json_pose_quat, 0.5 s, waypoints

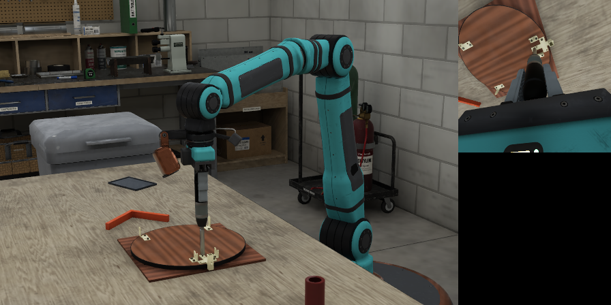R 659 281 179, 1 0 -100, 18 98 1, 31. Camera 1220 1724 644, -39 -89 -23, -91 41 -2
{"arm": {"position": [0.659, 0.281, 0.179], "rotation": [0.003, 0.088, 0.996, 0.002], "gripper": 0.031}}

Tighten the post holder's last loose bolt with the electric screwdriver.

{"arm": {"position": [0.659, 0.282, 0.173], "rotation": [0.004, 0.089, 0.996, 0.002], "gripper": 0.020}}
